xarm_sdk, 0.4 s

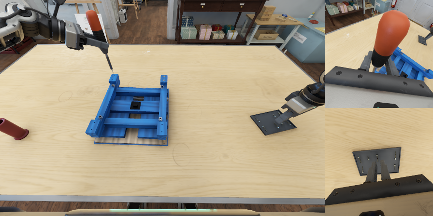R 384 -469 45, 0 2 -100, -36 93 1, 12. L 613 229 233, 43 -75 -49, -86 -50 0, 36. Base. Head 0 52. Camera 115 0 463, 61 0 -79, 0 -100 0
right.set_servo_cartesian([384.3, -469.0, 45.5, 179.2, 0.4, -158.8])
right.set_gripper_position(90)
left.set_servo_cartesian([613.5, 228.5, 233.1, 179.5, -60.3, -59.5])
left.set_gripper_position(279)
base.move(0.0, 0.0, 0.0)
head.move(0.1, 52.1)

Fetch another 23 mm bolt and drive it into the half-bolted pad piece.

right.set_servo_cartesian([384.9, -472.0, 38.9, 179.9, -0.2, -160.9])
left.set_servo_cartesian([613.1, 228.6, 234.2, 179.6, -60.4, -59.5])
left.set_gripper_position(203)
